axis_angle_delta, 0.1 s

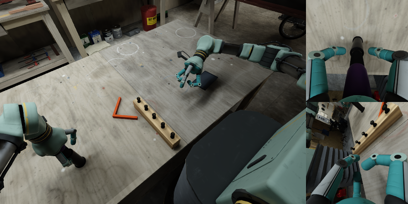R 468 -142 163, -25 89 -38, 10 -37 -92, 10, tips 0 0 147, 17 10 109, -16 10 108. L 516 402 128, 4 3 -100, 50 -87 -1, 60, tips 0 38 140, 33 -19 140, -32 -19 139. Base. Camera 151 245 661, 51 -35 -78, -61 -79 -5

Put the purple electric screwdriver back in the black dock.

right position: 0.0 0.0 0.0; gripper: 1.0; thumb: 0.0 0.0 0.0; index: 0.0 0.0 0.0; middle: 0.0 0.0 0.0
left position: -0.1 0.1 2.0; gripper: 6.0; thumb: 0.0 0.0 0.0; index: 0.0 0.0 0.0; middle: 0.0 0.0 0.0
base: 0.0 0.0 0.0
